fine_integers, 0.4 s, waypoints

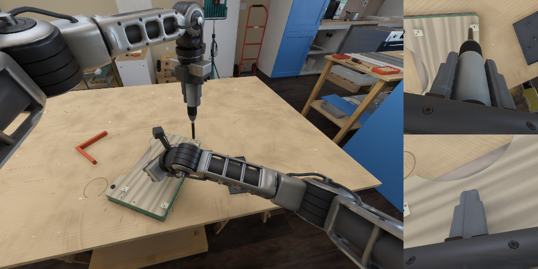R 431 191 72, 39 66 -65, 86 -50 1, 0. L 562 67 238, 0 0 -100, -51 -86 1, 32. Base. Head 4 42. Camera 124 6 488, 74 5 -67, 7 -100 0
43062,19126,7207,-21902,-12647,-10173,0,56154,6737,23772,30233,-8329,-25,3206,0,0,0,692,7322

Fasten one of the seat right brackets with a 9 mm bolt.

43175,19159,5660,-21873,-12643,-10193,0,56211,6731,22957,30317,-8160,113,0,1,9,5,669,7327
